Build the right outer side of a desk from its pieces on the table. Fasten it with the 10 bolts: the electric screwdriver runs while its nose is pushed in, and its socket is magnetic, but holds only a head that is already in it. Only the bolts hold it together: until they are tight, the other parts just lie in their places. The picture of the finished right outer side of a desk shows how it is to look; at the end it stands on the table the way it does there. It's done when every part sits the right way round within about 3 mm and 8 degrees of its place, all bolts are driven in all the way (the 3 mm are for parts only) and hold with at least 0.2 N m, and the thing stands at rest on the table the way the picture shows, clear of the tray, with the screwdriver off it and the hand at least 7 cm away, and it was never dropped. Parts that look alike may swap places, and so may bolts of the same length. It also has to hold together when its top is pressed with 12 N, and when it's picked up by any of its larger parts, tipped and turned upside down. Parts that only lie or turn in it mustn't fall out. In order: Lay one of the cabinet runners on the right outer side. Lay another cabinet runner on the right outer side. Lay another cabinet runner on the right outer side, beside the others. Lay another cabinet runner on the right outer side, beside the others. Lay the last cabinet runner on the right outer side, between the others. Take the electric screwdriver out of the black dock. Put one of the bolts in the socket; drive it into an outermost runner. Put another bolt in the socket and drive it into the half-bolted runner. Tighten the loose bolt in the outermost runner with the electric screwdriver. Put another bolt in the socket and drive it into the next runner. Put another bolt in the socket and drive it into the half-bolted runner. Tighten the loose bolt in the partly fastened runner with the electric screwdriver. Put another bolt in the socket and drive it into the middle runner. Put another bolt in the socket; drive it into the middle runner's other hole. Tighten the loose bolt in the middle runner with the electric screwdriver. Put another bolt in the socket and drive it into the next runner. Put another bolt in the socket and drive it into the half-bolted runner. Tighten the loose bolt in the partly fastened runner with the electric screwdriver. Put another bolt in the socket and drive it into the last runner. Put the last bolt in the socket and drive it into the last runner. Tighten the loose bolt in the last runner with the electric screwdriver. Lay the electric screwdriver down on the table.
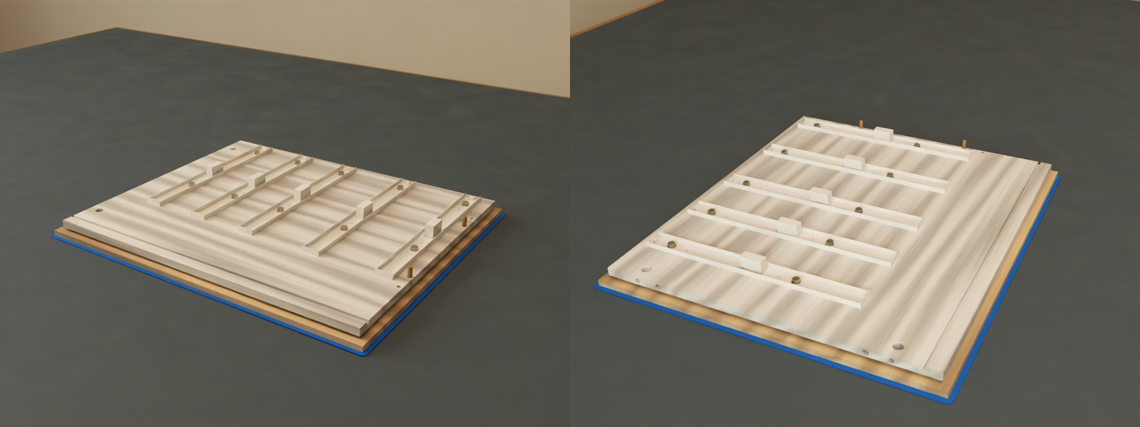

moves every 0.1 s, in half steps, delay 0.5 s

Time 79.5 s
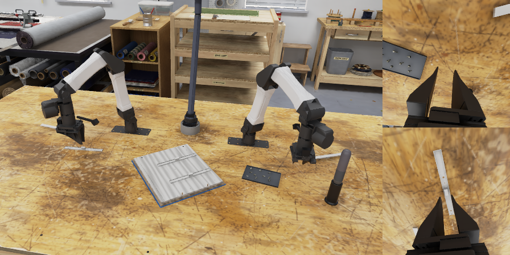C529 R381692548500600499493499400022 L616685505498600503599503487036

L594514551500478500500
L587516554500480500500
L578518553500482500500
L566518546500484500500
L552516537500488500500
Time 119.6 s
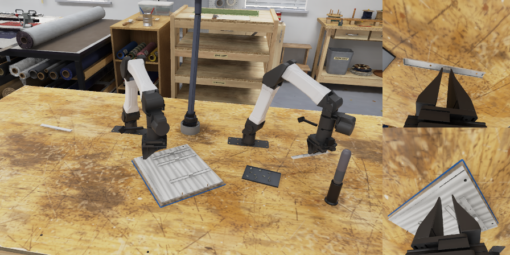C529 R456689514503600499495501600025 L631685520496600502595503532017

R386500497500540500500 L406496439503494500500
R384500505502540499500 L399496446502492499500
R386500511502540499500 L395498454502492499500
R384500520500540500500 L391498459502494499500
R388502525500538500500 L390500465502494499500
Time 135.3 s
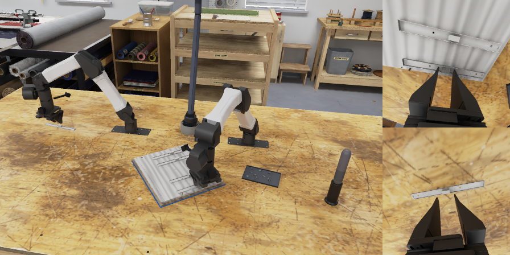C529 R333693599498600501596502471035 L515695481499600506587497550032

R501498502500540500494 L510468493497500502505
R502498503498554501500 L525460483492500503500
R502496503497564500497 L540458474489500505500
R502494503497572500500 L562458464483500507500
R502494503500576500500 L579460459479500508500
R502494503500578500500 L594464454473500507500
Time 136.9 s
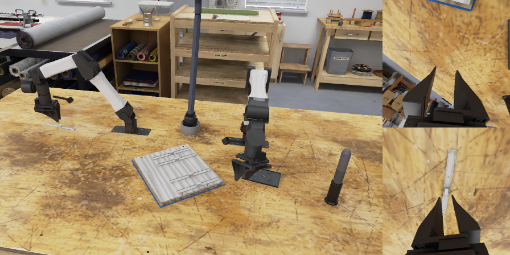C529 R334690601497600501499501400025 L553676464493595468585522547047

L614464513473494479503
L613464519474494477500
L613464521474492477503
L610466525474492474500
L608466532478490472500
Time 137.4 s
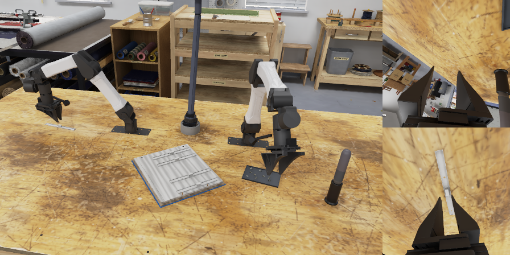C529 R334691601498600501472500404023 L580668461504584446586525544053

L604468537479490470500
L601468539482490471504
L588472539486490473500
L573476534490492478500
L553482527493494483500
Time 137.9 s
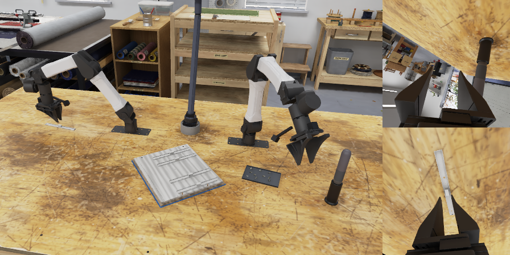C529 R334691601498600501471500404023 L607660466522568430588517545059

L534488518495496489500
L517494510
hold
hold
hold
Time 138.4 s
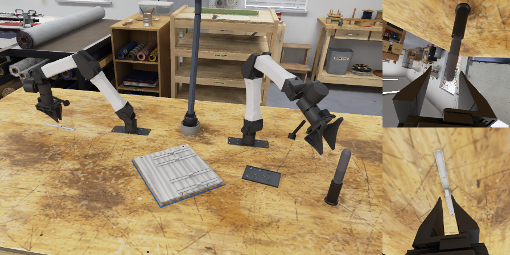C529 R334691601498600501471500404023 L627653474541553426586504550063

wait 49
R498506501 L503498493
R498514501 L509500484
R497524500 L517500471
R499532498500502500500 L522500455
R499532498 L528500449
R500524500500502500484 L528502453499500498500
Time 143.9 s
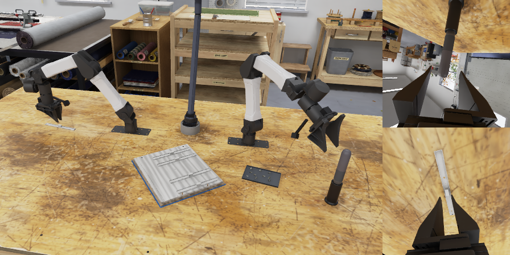C529 R334691601498600501471500404023 L630652476544550426586502552063

R498514501 L521502463
L516502474
R500506500500500500497 L511500485
hold
hold
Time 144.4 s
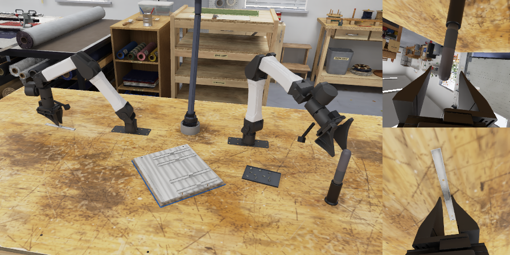C529 R334697601498600501470500404020 L635653468544550425586502552063

L502498499499502498460
L502500499499502498460
L499500498500500500460
L500500500500500500467
hold
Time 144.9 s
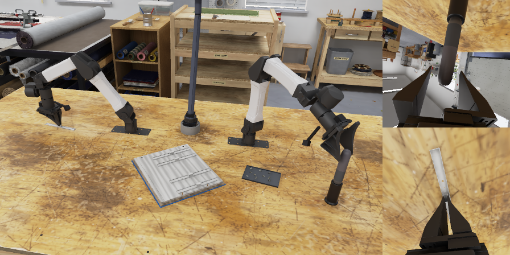C529 R334697601497600501470500404006 L638653464544550425586502552063

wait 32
R500502500
R500496500
R502488499
R499476496500498500500
R499468488500494500500
R499464474500488500500
R500466458500480500500
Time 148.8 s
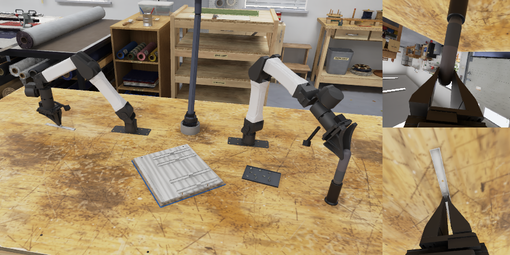C529 R334697601497600501470500404006 L638653463544550425586502551031

R502472440500470500500
R502480423500460500500
R505488406500452500500
R508492397500448500500
R512498392499444498500
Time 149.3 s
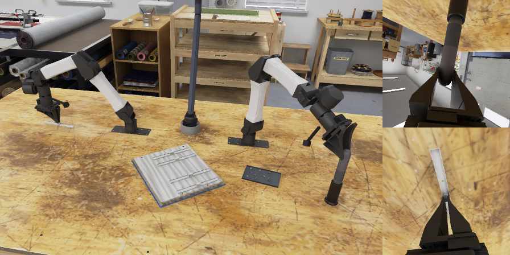C529 R334691597497600500475500403006 L638653463544550425586502551031

R515500389499444498500
R522500392499444498500
R530500393500444500500
R537500396500442500500
R545500397500442500500
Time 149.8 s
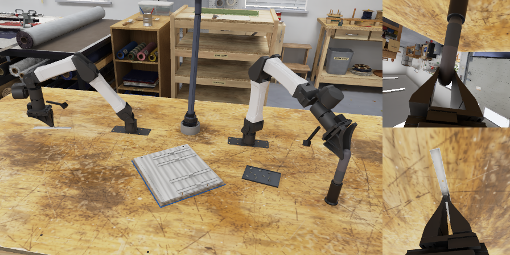C529 R335688578497600500510500401006 L638653463544550425586502551031

R549500400500444500500
R555500401502444499500
R560498404502444499500
R565498408500444500500
R569496410500442500500
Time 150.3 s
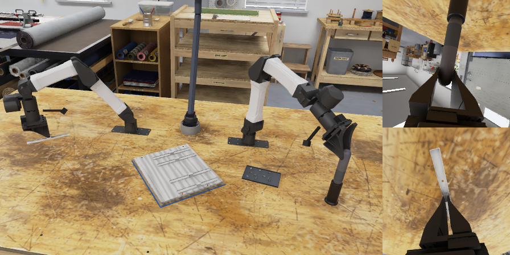C529 R341688552498600498553499416006 L638653463544550425586502551031

R573496412500442500500
R579498413500442500500
R586500418500444500500
R592498421502444499500
R595496426502444499500
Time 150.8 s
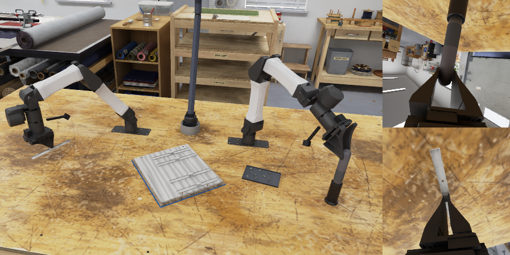C529 R354688530499600497585499447006 L638653463544550425586502551031

R597496437500444500500
R600498445500444500500
R603498448500444500500
R606498453500444500500
R611500459500444500500
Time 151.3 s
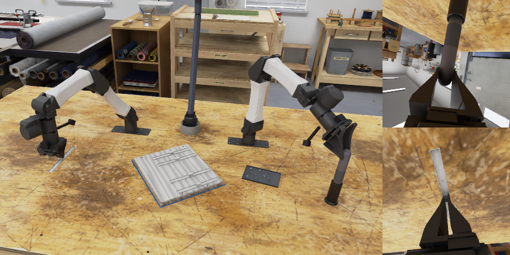C529 R374688510501600497600499491006 L638653463544550425586502551031

R614502464500442500500
R616502470500442500500
R615502476500444500500
R617502482501444502500
R617500489501444502500
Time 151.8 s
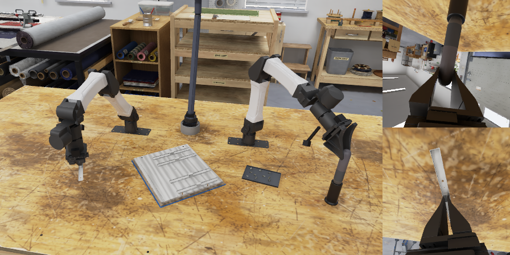C529 R397687497502600497593499536006 L638653463544550425586502551031

R617498494500444500500
R618496501500444500500
R618496508500444500500
R619498517500444500500
R621498520500442500500
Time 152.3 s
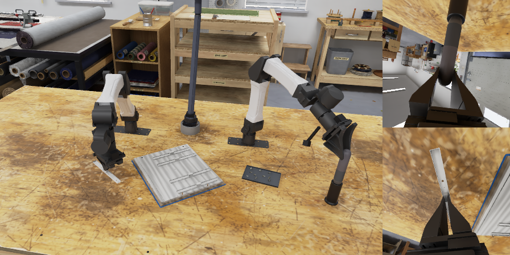C529 R425688491503600498568499574006 L638653463544550425586502551031

R618498525500444500500
R615496532500444500500
R615498542500444500500
R613500550500444500500
R608502554500444500500
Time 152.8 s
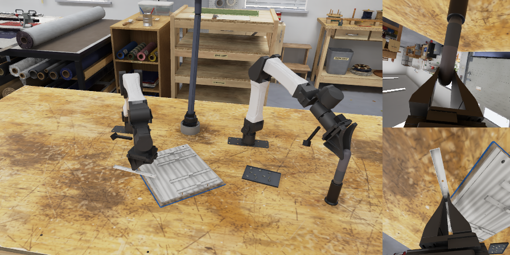C529 R453687492505600499528499596006 L638653463544550425586502551031

R601502554498448501500
R588504549498454501500
R571512543500462500500
R552520532500472500500
R532526521500482500500
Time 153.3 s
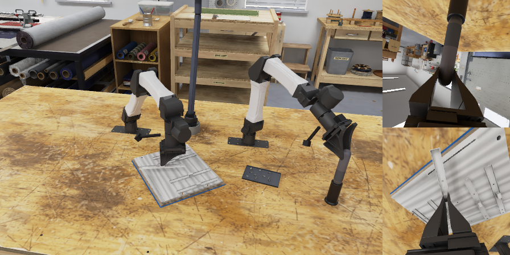C529 R480687501505600501483500599006 L638653463544550425586502551031

R518526512500490500500
R507522507
R502516503
R500510500
hold
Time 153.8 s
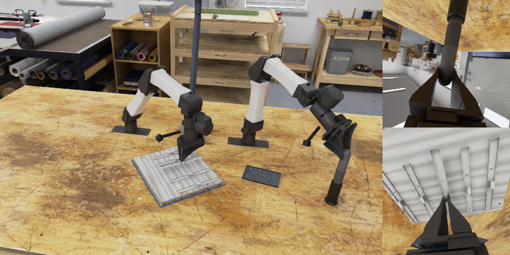C529 R497689511505600502453500588006 L638653463544550425586502551031

hold
hold
hold
hold
hold
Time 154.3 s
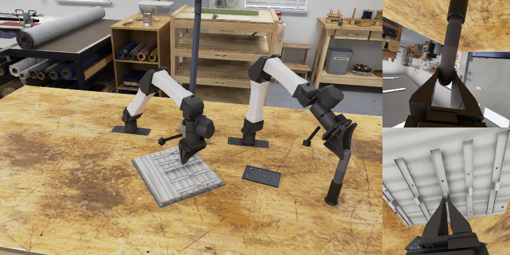C529 R499693512505600502451500587006 L638653463544550425586502551031

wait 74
R499504498498500501500
R498508497497500502500
R498510497
R499508498
R497508500
hold
R500506500
hold
hold
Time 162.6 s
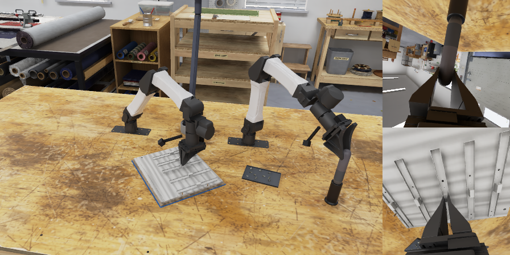C529 R498694512504600501451501587006 L638653463544550425586502551031

hold
hold
R500504500
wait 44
R500502500
R500500500500500500515
R500500500
hold
hold
hold
R500496500 L500496500
R500490500 L500494500
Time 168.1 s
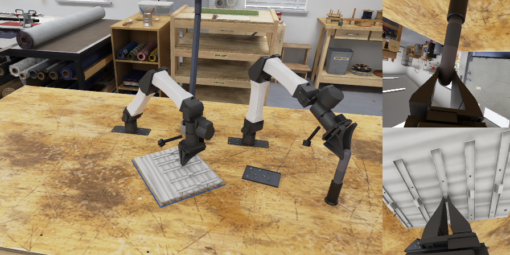C529 R498695511504600501451501587009 L638653463544550425586502551031

R498482501502502499504 L500484497497500500500
R498472501502504496503 L501474494496500498500
R499462506502508489500 L503458493495500496500
R499456508502514479500 L506440491492500496500
R498454514503522469500 L508424487488500494500
R495454518506528459507 L507410483
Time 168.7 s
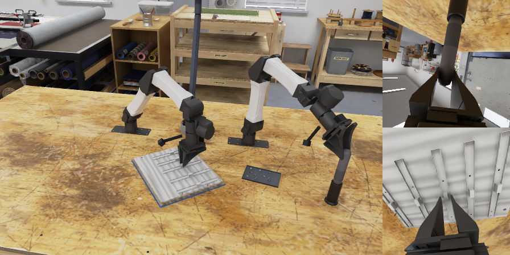C529 R498694511504600501451501587021 L638653463543550425586502551031

R495456521508530453500 L503400483
R494456523509532447504 L496396483488504494500
R494456526510530444500 L482402481489508495500
R492456527510528444504 L468414479491514494500
R492456527510524444500 L443432474491522494500
